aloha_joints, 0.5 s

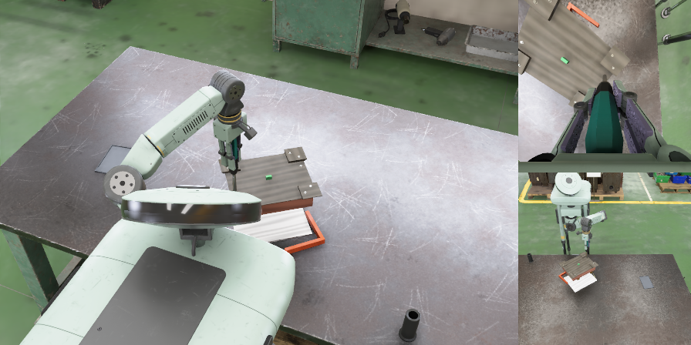R joints -76 115 68 95 61 107 77, 648 163 320, -1 -2 -100, -96 27 0, 27. Torso joints 615. Base. Camera -468 -399 1448, 67 29 -69, 39 -92 -1
[-1.321, 2.016, 1.186, 1.654, 1.057, 1.875, 1.345, 0.22, 0.615, 0.000, 0.000, 0.000]

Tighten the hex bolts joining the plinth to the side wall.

[-1.323, 2.018, 1.190, 1.655, 1.054, 1.870, 1.321, 0.00, 0.615, 0.000, 0.000, 0.000]
